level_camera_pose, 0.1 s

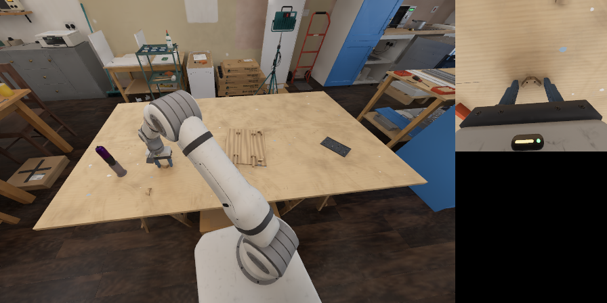R -339 660 497, 0 100 0, -99 0 -12, 53. Base. Head -14 48. Camera 675, 0 74 67, 100 0 0
R415665374500600500401500488053 B500500500 E500500

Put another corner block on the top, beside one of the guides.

R415665374500600500401500488036
